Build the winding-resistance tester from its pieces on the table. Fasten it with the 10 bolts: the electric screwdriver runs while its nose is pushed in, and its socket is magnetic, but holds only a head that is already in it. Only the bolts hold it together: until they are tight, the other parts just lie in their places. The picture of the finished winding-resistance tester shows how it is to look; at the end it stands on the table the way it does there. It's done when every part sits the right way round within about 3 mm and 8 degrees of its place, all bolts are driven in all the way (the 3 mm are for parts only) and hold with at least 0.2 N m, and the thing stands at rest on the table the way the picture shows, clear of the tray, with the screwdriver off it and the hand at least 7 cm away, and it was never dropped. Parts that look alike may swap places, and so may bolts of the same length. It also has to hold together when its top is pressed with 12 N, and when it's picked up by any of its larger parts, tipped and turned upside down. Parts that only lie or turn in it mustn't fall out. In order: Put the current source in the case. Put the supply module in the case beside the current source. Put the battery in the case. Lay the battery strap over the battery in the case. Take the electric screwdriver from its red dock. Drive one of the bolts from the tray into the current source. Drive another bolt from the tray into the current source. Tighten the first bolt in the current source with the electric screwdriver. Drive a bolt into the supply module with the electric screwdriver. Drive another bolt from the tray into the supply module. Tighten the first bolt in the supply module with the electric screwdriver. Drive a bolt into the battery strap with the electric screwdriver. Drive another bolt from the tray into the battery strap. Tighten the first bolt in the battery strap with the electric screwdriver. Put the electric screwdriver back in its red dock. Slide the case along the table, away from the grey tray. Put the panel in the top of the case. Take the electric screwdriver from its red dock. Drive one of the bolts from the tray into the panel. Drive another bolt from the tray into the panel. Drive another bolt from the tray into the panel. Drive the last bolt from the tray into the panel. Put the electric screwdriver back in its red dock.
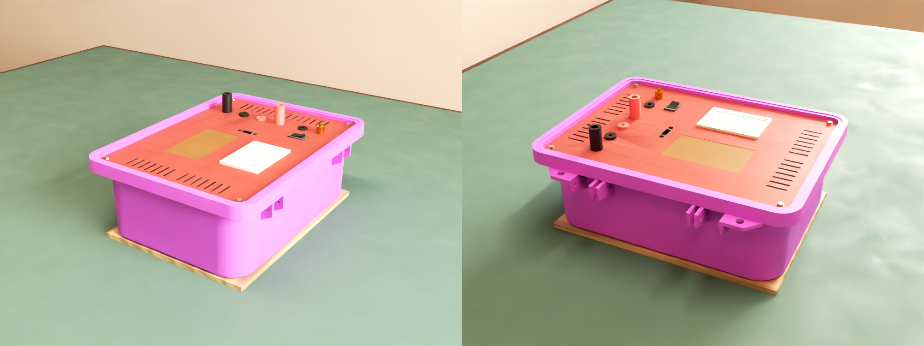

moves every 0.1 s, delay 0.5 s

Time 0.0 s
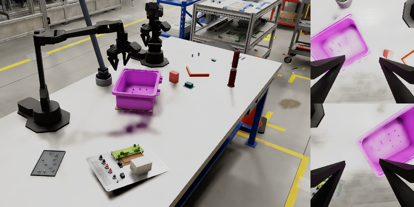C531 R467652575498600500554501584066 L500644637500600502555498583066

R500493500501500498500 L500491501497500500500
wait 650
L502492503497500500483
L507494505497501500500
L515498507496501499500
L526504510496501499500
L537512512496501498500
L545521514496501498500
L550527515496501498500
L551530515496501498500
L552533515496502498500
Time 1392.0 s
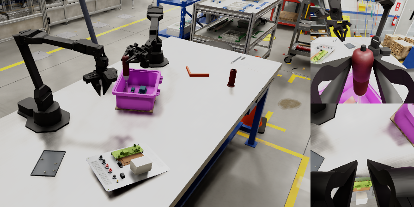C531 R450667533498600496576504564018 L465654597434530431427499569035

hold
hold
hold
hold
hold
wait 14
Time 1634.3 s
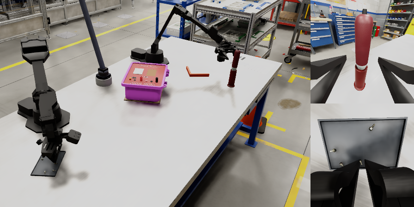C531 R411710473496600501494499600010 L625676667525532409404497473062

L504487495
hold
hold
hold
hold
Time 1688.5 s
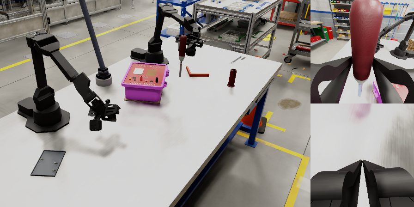C531 R465701537538583542592471475002 L537641603458531414410499543035

R512482572521499504500 L429483482494514500500
R509482569520499505500 L429486486495514500500
R507481562518498505500 L430488489496513501500
R506477549515499503500 L434490491496512501500
R505474536511499500500 L441490493497510501500
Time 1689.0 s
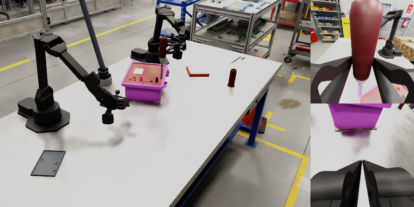C531 R473698563537568564592479468002 L511641595443530424420499560035

R505475521 L454488495497508501500
R505479511 L468485496
R505481505
L493479498
hold
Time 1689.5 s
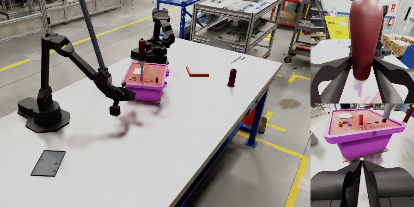C531 R476694588531552579594495467002 L485644590430530435432499573035

L499476500
L499474501495500501500
L500472502494500501500
L500471502
hold
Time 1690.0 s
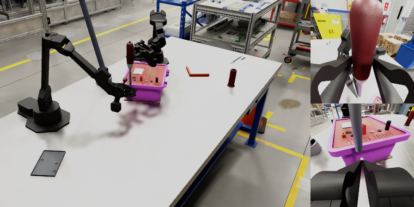C531 R476691593531549582594498466002 L472647589425531441438498578035

hold
hold
hold
hold
hold
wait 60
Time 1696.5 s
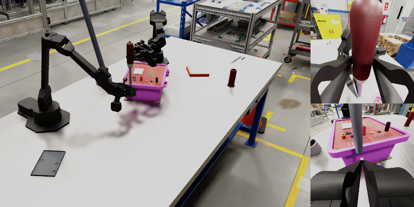C531 R476690593531548582594497466002 L472647589425531441438498578035

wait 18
R502486502 L500474502
R501483503 L500476502495500501500
R500481503 L500479502496500501500
R499480504 L500481502
R499482504 L500482502497500501500
hold
L500482502
hold
hold
hold
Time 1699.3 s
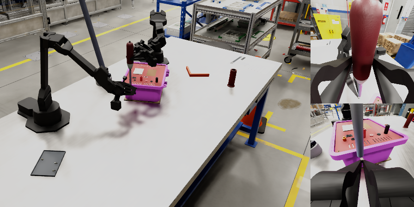C531 R476688593531548582594497466002 L472647589425531441438499578035

hold
hold
hold
hold
R503488501
R505488500
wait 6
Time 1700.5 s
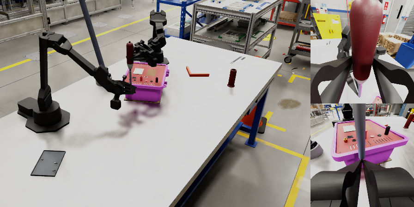C531 R476687593531548582594497467002 L472647589425532442438499579035

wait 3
R504488500
R503487501
R502487501
R502485501
R503483501
R503481500
R504479500
R505477500
R506474500
R507473500
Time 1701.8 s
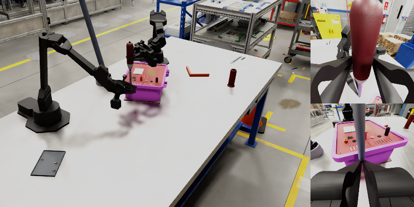C531 R476687593531548582594497467002 L472648589425532442438499579035

R508473500
L501483502
hold
hold
hold
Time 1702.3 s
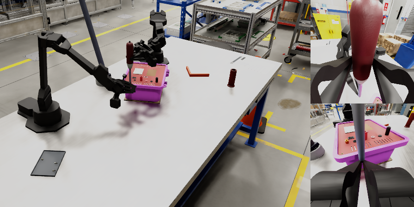C531 R475686593529550582594499467002 L472647589425531442438498579035

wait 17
R508473501
R507473501
R506472501
R506472502
R505471502
hold
hold
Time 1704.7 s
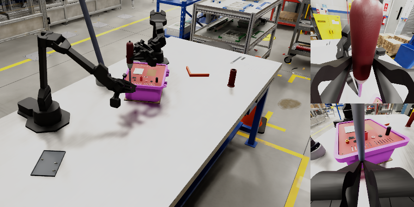C531 R475686593528550582595499467002 L472647589425530441438498578035

hold
hold
hold
hold
hold
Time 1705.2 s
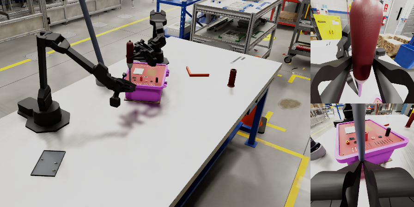C531 R475685593529550581594499467002 L472646589425530441438498578035

hold
hold
hold
hold
hold
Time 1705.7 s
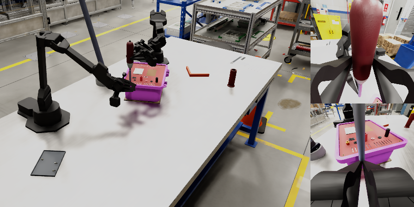C531 R475684593529550581594499467001 L472646589425530441438497578035

hold
hold
hold
hold
hold
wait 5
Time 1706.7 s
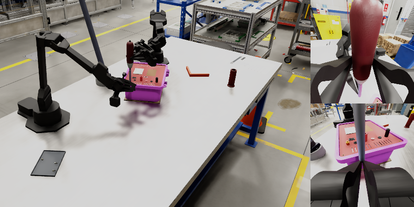C531 R475684593529550581594499467002 L472646589425530441438498578035

hold
hold
hold
hold
hold
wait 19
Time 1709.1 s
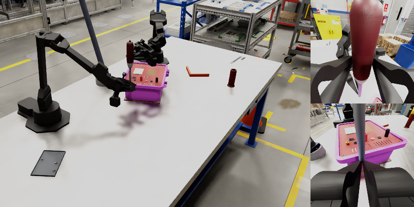C531 R475684593529550581594499467002 L472646589425530441438498578035

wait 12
R504478502502500495500
R501484498502500497500
R499488495501500498500
R499488492501501498500
R500487491
R501487491
hold
hold
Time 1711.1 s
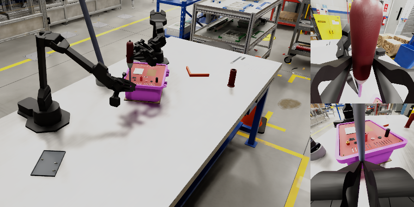C531 R475684593529551581595499467002 L472646590425530441438498578035

hold
hold
hold
hold
hold
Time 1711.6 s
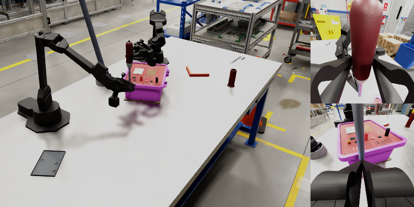C531 R474684591529551581594499467000 L471647590425531442438499579035

hold
hold
hold
hold
hold
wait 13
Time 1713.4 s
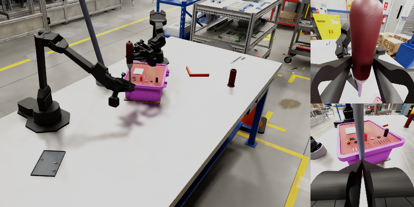C531 R474683591529551581594499467000 L472647590425531442438499579035

hold
hold
hold
hold
hold
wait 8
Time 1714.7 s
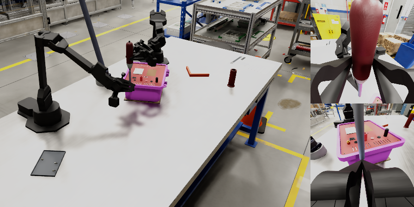C531 R474683591529551581594499467000 L472647590425531442438499579035

hold
hold
hold
hold
hold
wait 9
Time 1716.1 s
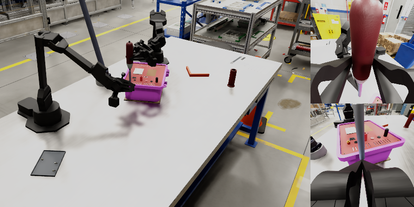C531 R474683591529551581594499467000 L472647590425531442438499579035

hold
hold
hold
hold
hold
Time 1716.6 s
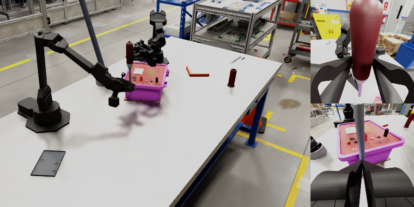C531 R474683591529551581594499467000 L472647590425531442438499579035

hold
hold
hold
hold
hold
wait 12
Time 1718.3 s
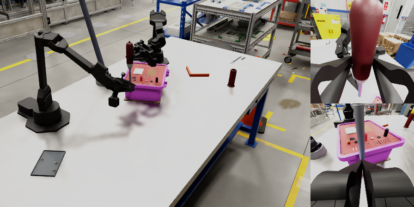C531 R474683591529551581594499467000 L472647590425531442438499579035

hold
hold
hold
hold
hold
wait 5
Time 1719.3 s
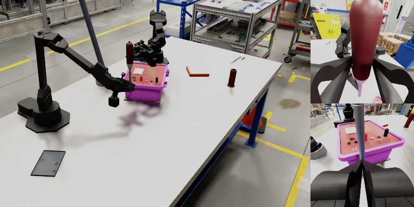C531 R474683591529551581594499467000 L472647590425532442438499579035

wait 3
R502490499501500498518
R501489496
R499488493
R498485487500501498500
R497483484
R495483483
R495485486
hold
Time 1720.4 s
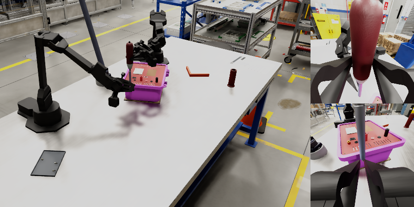C531 R474683591529550582595499467012 L472647590425532442438499579035

R498490495
hold
R500491498
hold
hold
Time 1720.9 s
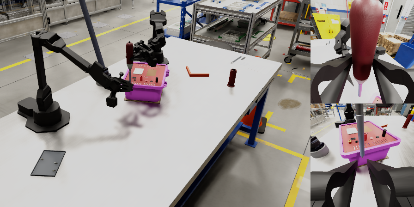C531 R472681586529551581594499467018 L472648590425532442438499579035

hold
hold
hold
hold
hold
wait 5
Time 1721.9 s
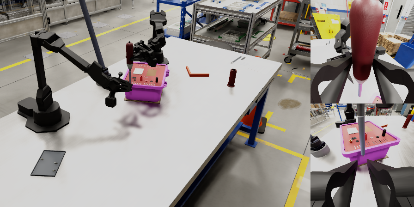C531 R471680585529551581594499467018 L472648590425532442438499579035

hold
hold
hold
hold
hold
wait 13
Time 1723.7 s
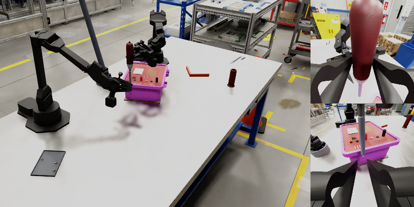C531 R471680585529551581594499467018 L472648590425532442438498579035

hold
hold
hold
hold
hold
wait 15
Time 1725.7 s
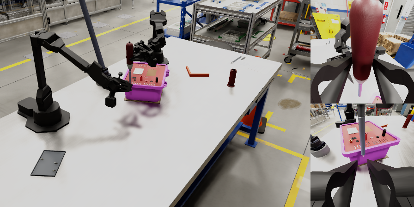C531 R471680585529551581594499467018 L472648590425532442438498579035

hold
hold
hold
hold
hold
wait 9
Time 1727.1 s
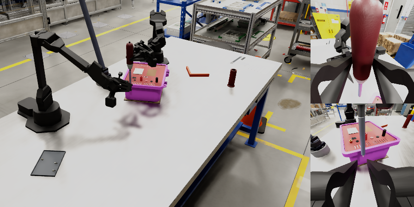C531 R471680585529551581594499467018 L472648590425532442438498579035

hold
hold
hold
hold
hold
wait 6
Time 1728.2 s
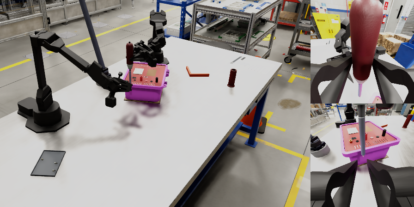C531 R471680585529551581594499467018 L472648590425532442438498579035

hold
hold
hold
hold
hold
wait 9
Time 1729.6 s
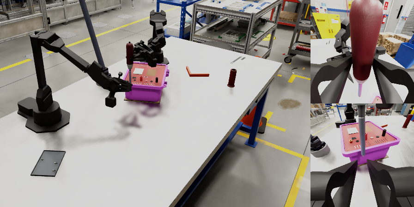C531 R471680585529551581594499467018 L472648590425532442438498579035

hold
hold
hold
hold
hold
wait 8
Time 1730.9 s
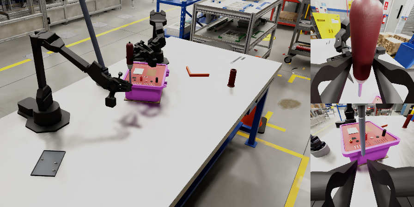C531 R471680585529551581594499467018 L472648590425532442438498579035

hold
hold
hold
hold
hold
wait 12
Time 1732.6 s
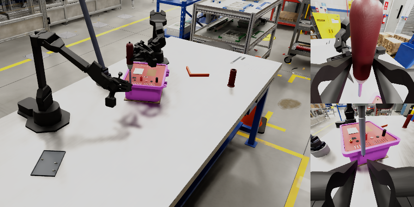C531 R471680585529551581594499467018 L472648590425532442438498579035

R502492497500500497491
R502493491498500494500 L500476502
R503496482494499489500 L500474502495500502500
R503499468489498483500
R501503455485496479500 L501472503
R499506444480495476500 L504466504493498501500
R496507436477494475500 L510459507492496501500
R494508432475493474500 L519452509491493501500
R491508431474491475500 L531445512491489501500
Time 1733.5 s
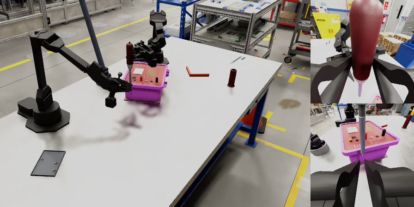C531 R471681583529552580595496468008 L472648590425532442438498579035

R488508431473491476500 L546442515491485502500
R485508432473490478500 L558445518491481502500
R482508433472489480500 L566452520492478502500
R480510433472489483500 L569460521493476501500
R478513434472488486500 L566470520495477500500
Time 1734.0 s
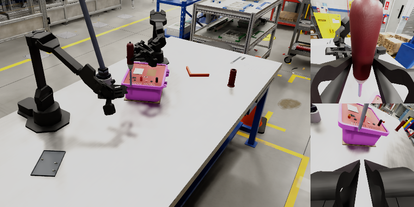C531 R470685563539562568591462483008 L473647590426532440437499577035

R475516435472487488500 L557480518496480499500
R472516436472485490500 L545488515497484499500
R470515436472484492500 L532494512497488499500
R468514436472483494500 L519499507498493500500
R466512436472482495500 L509500503498496501500
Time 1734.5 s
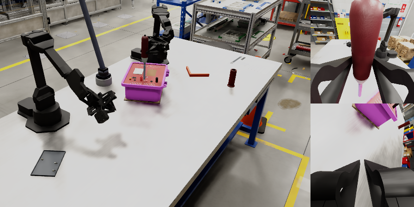C531 R462691537548572549577438516008 L494639593442529424421500561035

R464510436472481496500 L503493501
R462509437472480498500 L501490501497499501500
R461508439473478500500
R459509441474477502500
R456510442475475503500
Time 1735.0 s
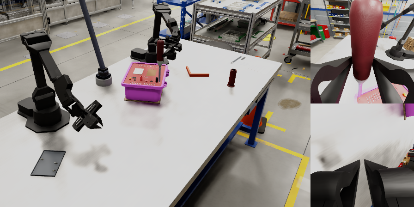C531 R451698514549582530561443555008 L512645596459533415410500543035

R454511444476475504500 L501486500
R455510448478476505500
R459508455481478505500
R468505464485482504500
R478502473489488503500
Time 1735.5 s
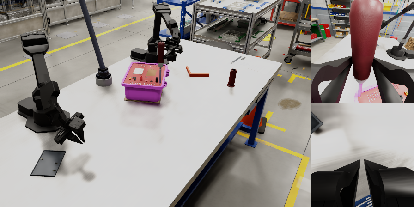C531 R434703492543589514538468587008 L512647597460533414409499542035

R488499481492493502500
hold
R499496491
hold
hold
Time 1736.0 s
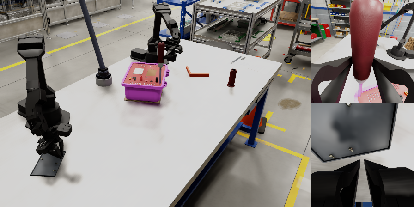C531 R416709476533594502508495600008 L512647597460533414409499542035

hold
hold
hold
hold
hold
hold
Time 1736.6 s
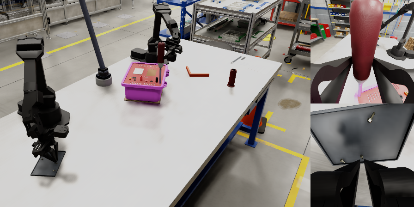C531 R413710473531595500502500600008 L512648597460533414409499542035

hold
hold
hold
hold
hold
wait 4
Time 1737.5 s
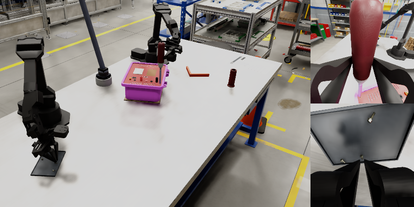C531 R413710473531595500502500600008 L512648597460533415409499542035

hold
hold
hold
hold
hold
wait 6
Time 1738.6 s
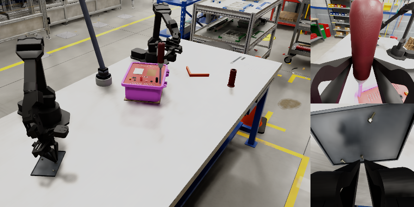C531 R413710473531595500502500600008 L512648597460533415409499542035

hold
hold
hold
hold
hold
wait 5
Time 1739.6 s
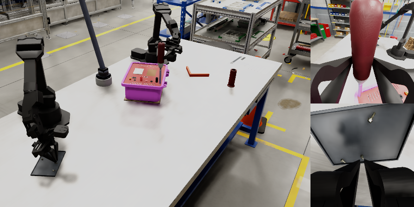C531 R413710473531595500502500600008 L512648597460533415409499542035

hold
hold
hold
hold
hold
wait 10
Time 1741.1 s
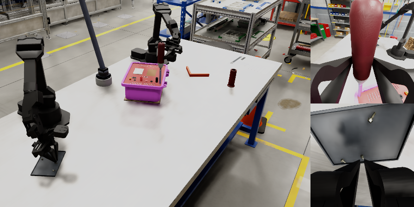C531 R413710473531595500502500600008 L512648597460533415409499542035

hold
hold
hold
hold
hold
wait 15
